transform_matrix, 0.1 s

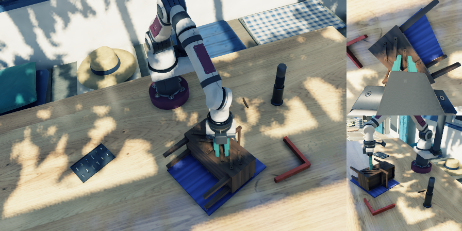R 439 84 130, 0 1 -100, -29 -96 -1, 17. Camera 971 -83 947, -67 5 -74, 24 96 -14
matrix: 0.956 -0.295 -0.003 0.439 -0.295 -0.956 0.007 0.084 -0.005 -0.006 -1.000 0.130; gripper: 0.017

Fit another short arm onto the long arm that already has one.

matrix: 0.955 -0.296 -0.003 0.438 -0.296 -0.955 0.007 0.084 -0.005 -0.006 -1.000 0.134; gripper: 0.022
